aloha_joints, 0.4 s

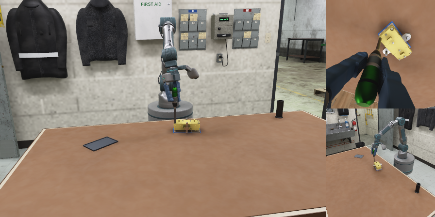R joints -21 7 114 13 43 -35, 486 216 187, 21 24 -95, -75 66 0, 30. Torso joints 17. Base. Camera 1818 651 550, -89 -35 -28, -36 93 -2
[-0.370, 0.118, 1.992, 0.221, 0.745, -0.619, 0.33, 0.017, 0.000, 0.000, 0.000]

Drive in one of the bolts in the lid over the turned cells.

[-0.364, 0.121, 1.997, 0.225, 0.744, -0.628, 0.00, 0.017, 0.000, 0.000, 0.000]
